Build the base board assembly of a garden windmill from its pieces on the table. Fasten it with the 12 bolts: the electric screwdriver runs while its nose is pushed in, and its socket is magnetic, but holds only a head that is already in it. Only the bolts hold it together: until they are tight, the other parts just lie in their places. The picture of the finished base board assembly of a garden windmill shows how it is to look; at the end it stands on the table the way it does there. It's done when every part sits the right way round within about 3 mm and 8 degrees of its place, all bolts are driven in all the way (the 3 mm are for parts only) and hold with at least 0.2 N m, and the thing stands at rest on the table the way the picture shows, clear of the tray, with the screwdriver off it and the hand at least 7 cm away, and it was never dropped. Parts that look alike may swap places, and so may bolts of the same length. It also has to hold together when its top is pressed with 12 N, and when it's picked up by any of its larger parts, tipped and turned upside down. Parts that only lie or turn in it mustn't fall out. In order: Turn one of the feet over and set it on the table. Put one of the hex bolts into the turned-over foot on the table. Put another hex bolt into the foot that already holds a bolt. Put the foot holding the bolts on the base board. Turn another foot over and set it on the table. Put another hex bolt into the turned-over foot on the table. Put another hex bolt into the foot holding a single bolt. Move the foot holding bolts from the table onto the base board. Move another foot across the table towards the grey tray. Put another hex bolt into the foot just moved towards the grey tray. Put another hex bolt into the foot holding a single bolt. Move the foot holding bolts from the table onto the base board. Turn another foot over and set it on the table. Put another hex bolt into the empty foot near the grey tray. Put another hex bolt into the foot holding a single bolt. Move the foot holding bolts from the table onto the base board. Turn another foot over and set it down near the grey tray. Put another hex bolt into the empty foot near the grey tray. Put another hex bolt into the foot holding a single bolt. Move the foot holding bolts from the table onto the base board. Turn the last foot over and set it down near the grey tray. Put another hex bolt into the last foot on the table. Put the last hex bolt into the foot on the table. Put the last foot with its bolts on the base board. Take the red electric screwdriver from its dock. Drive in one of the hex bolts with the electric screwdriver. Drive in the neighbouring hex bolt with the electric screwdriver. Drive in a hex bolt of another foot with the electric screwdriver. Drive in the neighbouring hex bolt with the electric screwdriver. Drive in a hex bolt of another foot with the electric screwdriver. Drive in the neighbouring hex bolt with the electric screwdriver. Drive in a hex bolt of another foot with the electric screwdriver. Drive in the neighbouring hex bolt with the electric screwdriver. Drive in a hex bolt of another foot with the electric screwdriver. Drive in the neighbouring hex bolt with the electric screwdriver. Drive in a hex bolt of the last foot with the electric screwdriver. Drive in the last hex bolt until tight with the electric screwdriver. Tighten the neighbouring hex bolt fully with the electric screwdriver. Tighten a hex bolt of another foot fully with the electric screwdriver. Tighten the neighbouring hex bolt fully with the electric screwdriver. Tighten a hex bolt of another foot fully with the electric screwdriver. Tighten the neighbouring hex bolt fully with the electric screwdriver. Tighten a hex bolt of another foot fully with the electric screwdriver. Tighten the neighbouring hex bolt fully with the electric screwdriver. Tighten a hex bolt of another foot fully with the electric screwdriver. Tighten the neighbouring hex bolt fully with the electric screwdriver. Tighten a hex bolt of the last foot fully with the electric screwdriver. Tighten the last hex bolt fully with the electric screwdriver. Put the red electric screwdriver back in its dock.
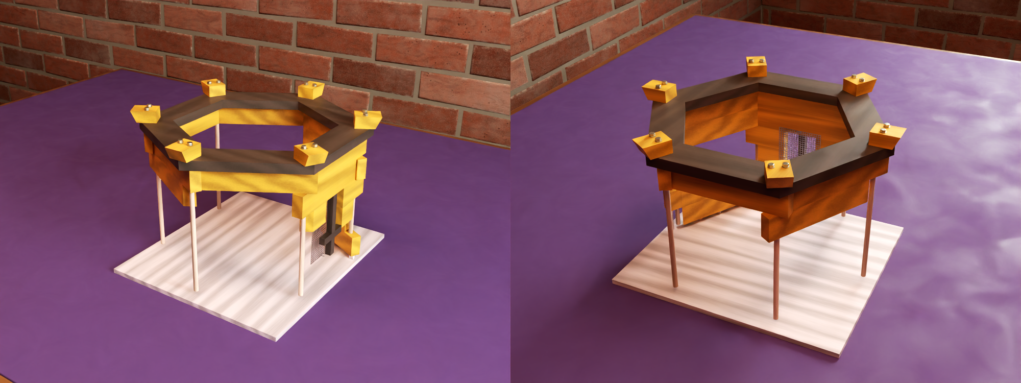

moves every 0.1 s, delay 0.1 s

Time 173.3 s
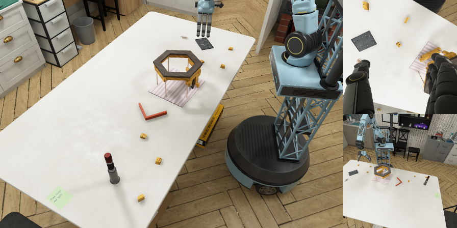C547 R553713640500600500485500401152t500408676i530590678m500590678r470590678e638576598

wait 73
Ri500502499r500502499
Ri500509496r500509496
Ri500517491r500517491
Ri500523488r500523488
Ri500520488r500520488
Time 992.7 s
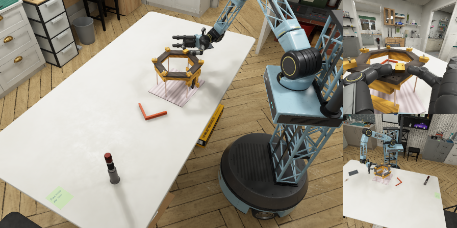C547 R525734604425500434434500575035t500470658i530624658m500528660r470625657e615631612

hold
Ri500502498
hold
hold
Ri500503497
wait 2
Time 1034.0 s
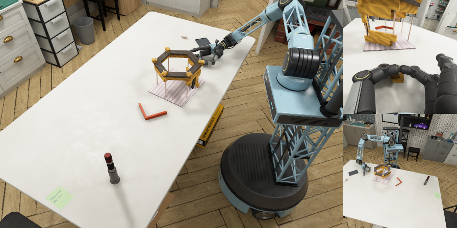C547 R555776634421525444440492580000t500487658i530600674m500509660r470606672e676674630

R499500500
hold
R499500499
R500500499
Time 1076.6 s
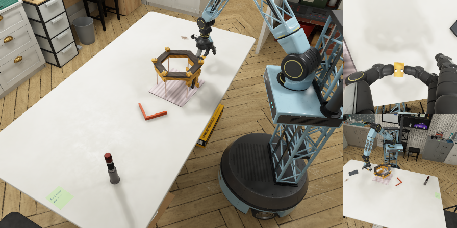C547 R557769636503600505560494579020t500475657i530598675m500518659r470599674e592604578

R496459494499469500500i500497501
R493461492500468499500
R490464491500467499500e525483492
R488468488499467500500t500503500m500495499
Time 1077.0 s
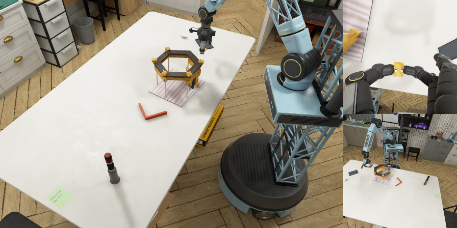C547 R555751634501600506520494598017t500476657i530595676m500516659r470595676e603593573

R487470486499468500500
R484472482499468500500
R481475478499468500500t500504499m500494498
R479479476500468500500
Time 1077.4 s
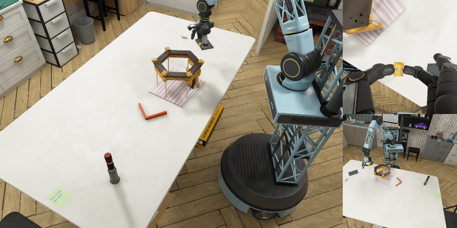C547 R548737626498600505467494594017t500476658i530595676m500516660r470595676e613586569

R476481474500469500500
R473484470499471499500
R473487470499474499500t500504498
R473490471499479500500
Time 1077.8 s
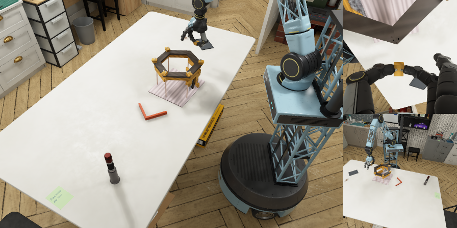C547 R539730617497600504433495574016t500477658i530595676m500516660r470595676e614584566

R477495476500485501500e496501500
R485503485500492501500
R493508493
R498506497
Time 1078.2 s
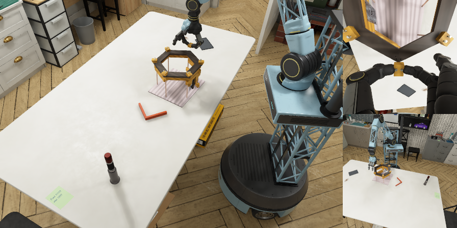C547 R530728607496600503417495556016t500477658i530595676m500516660r470595676e613585565

hold
hold
hold
hold
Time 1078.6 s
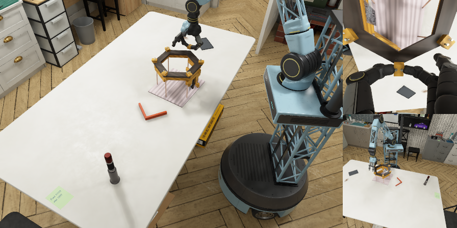C547 R529729606495600503417494556016t500477658i530595676m500516660r470595676e612585566

R500500500
hold
hold
hold
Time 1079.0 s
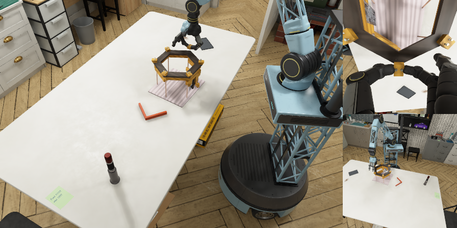C547 R529729606495600503417494556016t500477658i530595676m500516660r470595676e612585566

R500503500
R500508500501500499500
R501511500502500499500
R501511500
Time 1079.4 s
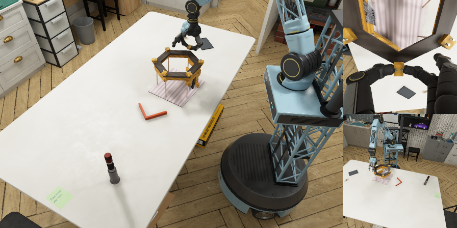C547 R529731606496600503417495556016t500477658i530595676m500516660r470595676e611586566

R501508500
R500507500
R500505499
R500503499m500493497
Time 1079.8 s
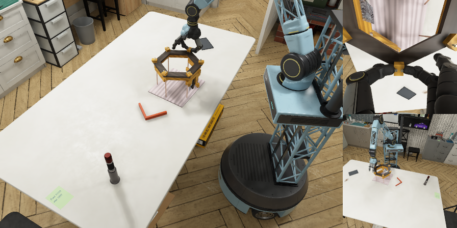C547 R529735606496600505417494556016t500477658i530595676m500516660r470595676e609587567

R500502500
Rt500504499
hold
hold
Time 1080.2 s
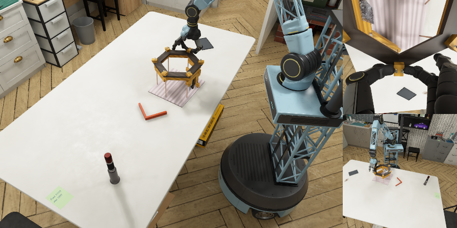C547 R529736606496600505417494556017t500476657i530595676m500516660r470595676e608587567

hold
hold
hold
hold
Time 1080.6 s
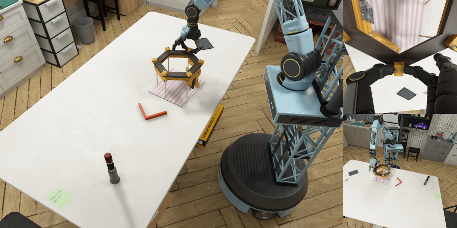C547 R529736606496600505417494556016t500477658i530595676m500516661r470595676e608587567

Rt500505498
Rt500504499i500502499m500495498r500502499
Rt500502499i500508496m500499499r500508496
Rt500499500i500512494m500502500r500512494
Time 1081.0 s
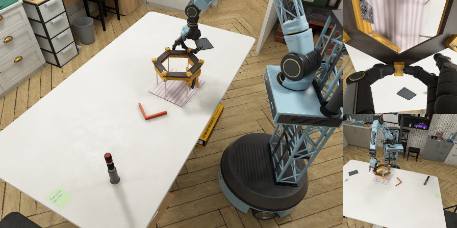C547 R529736606496600505417494556016t500477658i530595676m500517661r470595676e608587567

Rt500498500i500513493m500503500r500513493
Rt500497500i500511494m500504500r500511494
Rt500495500i500512492m500506500r500512492
Rt500492500i500512491m500508499r500512491
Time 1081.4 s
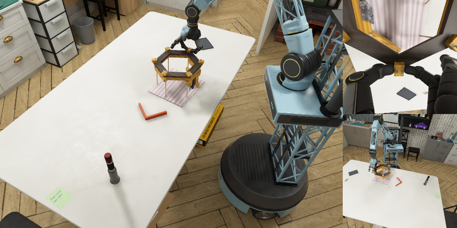C547 R529736606496600505417494556022t500475658i530611668m500520660r470611668e608587567

Ri500510492r500510492
Ri500507494m500504500r500508494
Rt500499501i500505496
Rr500503498
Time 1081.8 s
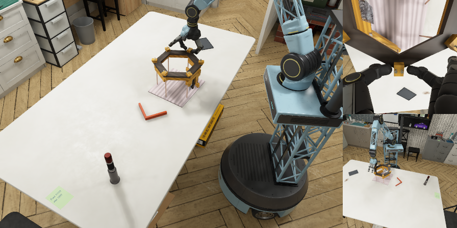C547 R529736606496600505417494556035t500469657i530621660m500527660r470622659e608587567

hold
Rt500501500
Rr500501499
hold
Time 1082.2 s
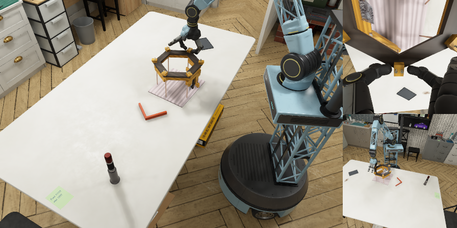C547 R529736606496600505417494556035t500469658i530625657m500527660r470623658e608587567

hold
hold
hold
hold
Rt500501500
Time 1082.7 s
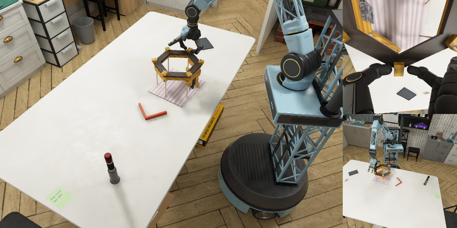C547 R529736606496600505417494556035t500469658i530625657m500527660r470623658e608587567

hold
hold
hold
hold
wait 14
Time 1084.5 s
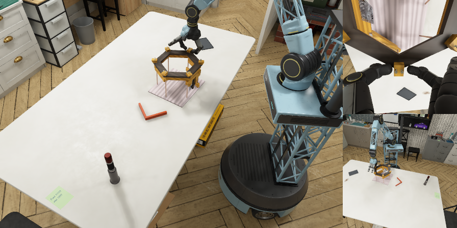C547 R529736606496600505417494556034t500470658i530625657m500527660r470623658e608587567

hold
hold
hold
hold
hold
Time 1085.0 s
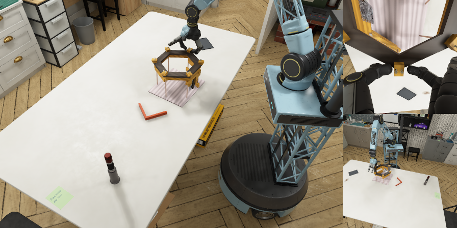C547 R529736606496600505417494556034t500470658i530625657m500527660r470623658e608587567

hold
R501495500
R502488499
R507478495
R513470490500501500500
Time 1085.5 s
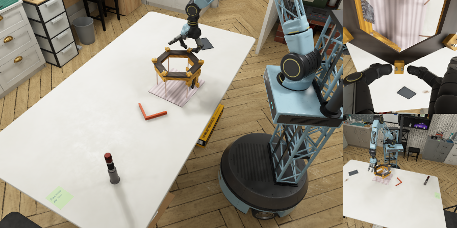C547 R530733606496600505417494556034t500470658i530625657m500527660r470623658e610586566

R520464485500502500500
R524461481499503500500
R527460479498503500500
R528461478498503500500
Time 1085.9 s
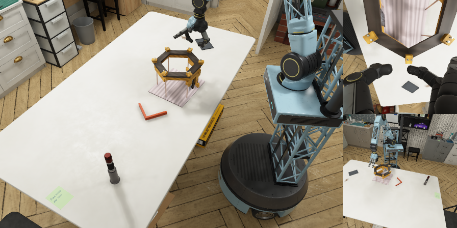C547 R538717599496600505419494559034t500470658i530625657m500527660r470623658e619577555

R527465480499503500500
R523471483499503499500
R517479487498502499500
R512486491
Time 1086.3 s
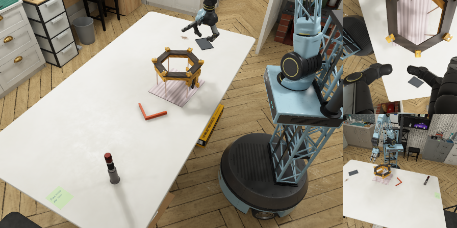C547 R550703590495600504422494562034t500470658i530625657m500527660r470623658e633568536

R507492495
hold
hold
hold
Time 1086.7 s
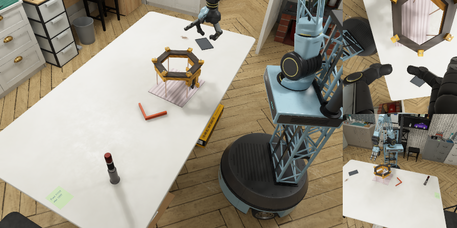C547 R551701589496600503422495562034t500470658i530625657m500527660r470623658e635567534

hold
B500500501
R499500499 B500500506
R496499495500499500500 B500500513
R493499489500498500500 B500500522
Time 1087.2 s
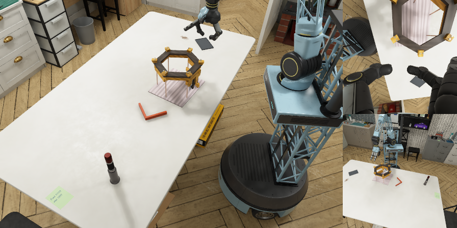C547 R551701589496600503421495562034t500470658i530625657m500527660r470623658e634567534

R491500486500497500500 B500500530
R491500484500496500500 B500500537
R492500484500496500500 B500500544
R493500484500497500500 B500500551
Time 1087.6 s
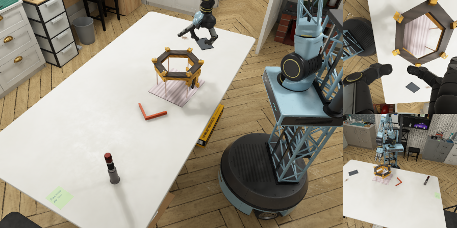C547 R541701573495600502414495552034t500470658i530625657m500527660r470623658e631567530

R493500485500497500500 B500500557
R494500485500497500500 B500500563
R496500486500497500500e500500501 B500500568
R497500487500497500500 B500500572
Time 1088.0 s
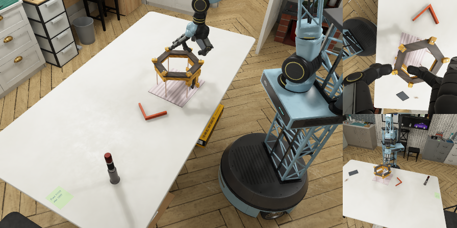C547 R530701545495600501406495533034t500470658i530625657m500527660r470623658e627567523

R498500490 B500500576
R499500490500498500500 B500500579
R500499491 B500500580
R500499494500499501500 B500500581
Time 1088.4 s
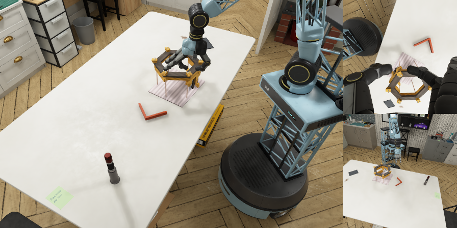C547 R525701509495600500400495508034t500470658i530625657m500527660r470623658e624567514

R500500497500499501500 B500500582
R501500498 B500500581
B500500579
R500500502 B500500577
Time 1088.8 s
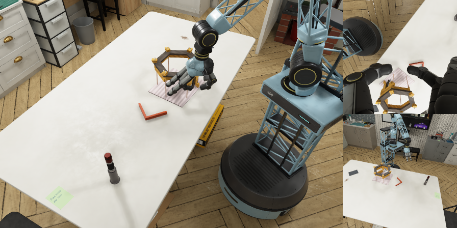C547 R528701474495600499402495483034t500470658i530625657m500527660r470623658e624567503

R499500504500501500500 B500500575
R498500506 B500500571
R497500507500501500500 B500500566
R495500509500502500500 B500500560
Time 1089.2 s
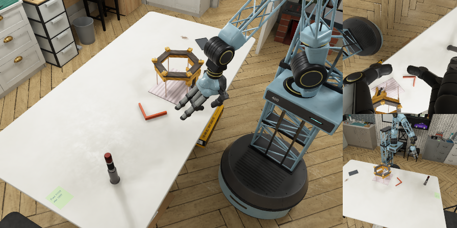C547 R538701446495600498407495463034t500470658i530625657m500527660r470623658e626567493

R494500510500503500500 B500500555
R494500511500503500500 B500500549
R493500512500503500500 B500500542
R491500513500503500500 B500500534
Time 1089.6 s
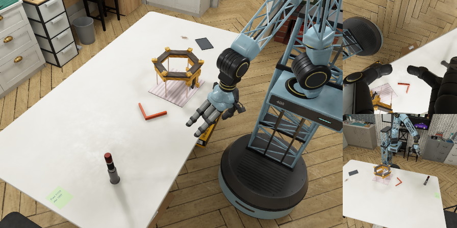C547 R547701429495600498413495451034t500470658i530625657m500527660r470623658e628567487

R490500514500503500500 B500500526
R490500515500503500500 B500500518
R490500515500504500500 B500500510
R490500515500504500500 B503500504
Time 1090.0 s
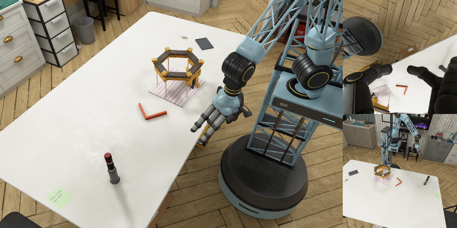C547 R550701425495600497415495448034t500470658i530625657m500527660r470623658e629567485

R491500514500503500500 B513500500
R493500509500502500500 B527500499
R495501503 B541500500
R497501501500501500500 B551500501
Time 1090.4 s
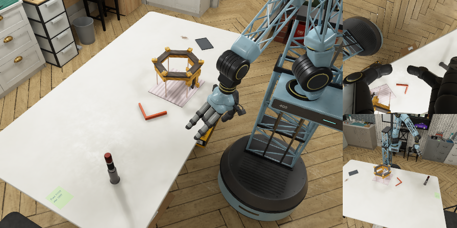C547 R545701426495600497413494451034t500470658i530625657m500527660r470623658e627567482

B558500500
B561500500
B560500500
B553500500
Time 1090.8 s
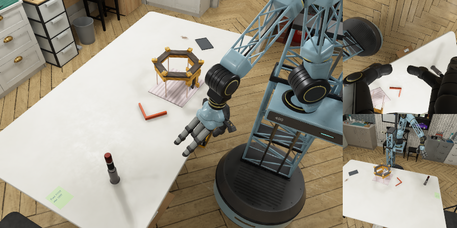C547 R533701405495600497413494452034t500470658i530625657m500527660r470623658e616567461

B543500500
B530500501
B515500500
B504500497
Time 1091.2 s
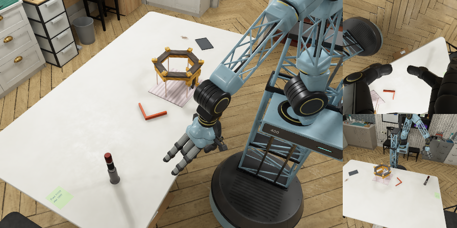C547 R524701389495600497413495452034t500470658i530625657m500527660r470623658e607567445

R499499505500501500500 B500500491
R495500508500502500500 B500500483
R492500512500503500500 B500500475
R491499516500503500500 B500500467
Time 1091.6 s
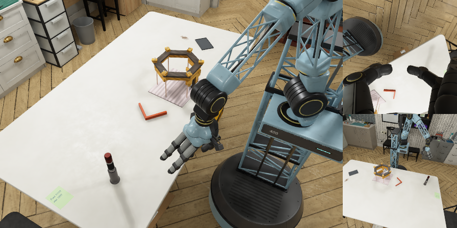C547 R521701392495600498411495455034t500470658i530625657m500527660r470623658e605567445

R492499517500503500500 B499500460
R492501516500504500500 B499500453
R493500516500504500500 B500500447
R494500515500503500500 B500500441
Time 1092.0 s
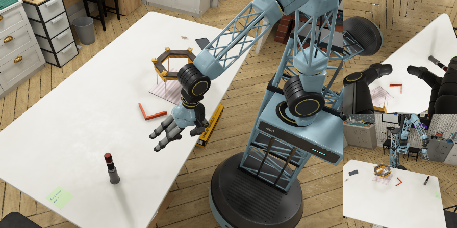C547 R511701414495600499405495470034t500470658i530625657m500527660r470623658e604567451

R495500513500502500500 B500500435
R497500513500503500500 B500500430
R498499512 B500500427
R499500510500502500500 B500500424
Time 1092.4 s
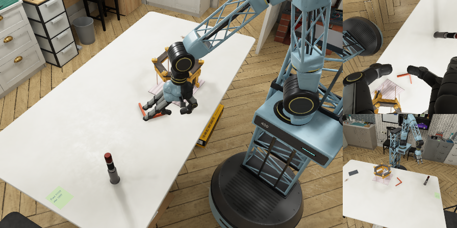C547 R502701450495600500400495496034t500470658i530625657m500527660r470623658e601567463

R500500509500502500500 B500500421
R500500508 B500500419
R500500506500501500500 B500500419
B500500418
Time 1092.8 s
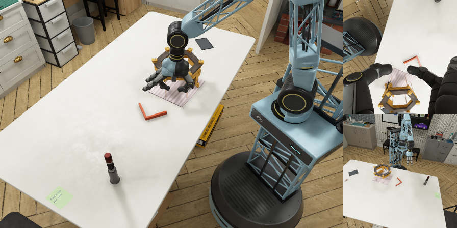C547 R503701482495600501402495518034t500470658i530625657m500527660r470623658e602567471

R501500501 B500500419
B500500420
R500499498 B500500422
R499500497 B500500425
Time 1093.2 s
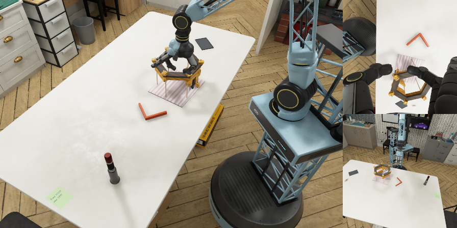C547 R511701516495600502409495541034t500470658i530625657m500527660r470623658e605567481

R498500495500499500500 B500500429
R497500493500498500500 B500500434
R495500492 B500500438
R494500491500498500500 B500500444
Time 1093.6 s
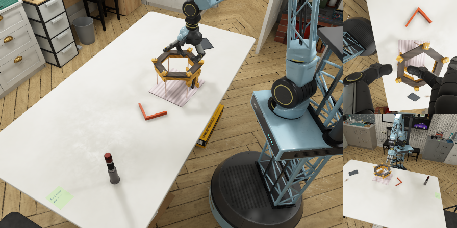C547 R524701541496600503419495558034t500470658i530625657m500527660r470623658e609567488

R493500490500497500500 B500500450
R492499488500497500500 B500500457
R492499487501497500500 B500500463
R491500488500497500500 B500500471
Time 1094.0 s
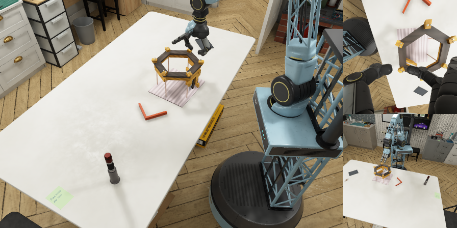C547 R533701554496600503426495567034t500470658i530625657m500527660r470623658e612567493

R490500487500497500500e500500501 B500500479
R488500486500497500500 B500500487
R489500486500496500500
R489500486500496500500
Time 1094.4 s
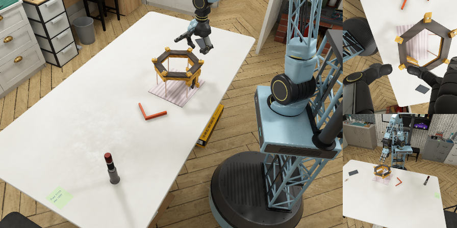C547 R535701556496600503427495568034t500470658i530625657m500527660r470623658e614567494

R491500489500497500500
R495500493
R497500496
hold
